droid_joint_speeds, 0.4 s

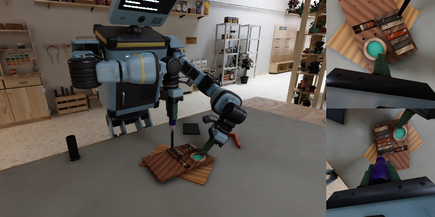R joints 105 17 -89 104 -95 89 1, 422 -14 197, 0 3 -100, 100 -8 0, 34. L joints 79 13 -62 50 86 -89 -101, 533 72 44, -34 -41 -84, -76 64 -1, 0. Torso joints 456. Base. Camera 1022 -445 472, -80 51 -31, 55 83 -3

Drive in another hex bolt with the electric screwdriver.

[0.00, 0.00, 0.00, 0.00, 0.00, 0.00, 0.00, 0.82, 0.00, 0.00, 0.00, 0.00, 0.00, 0.00, 0.00, 1.00, 0.000, 0.000, 0.000, 0.000]
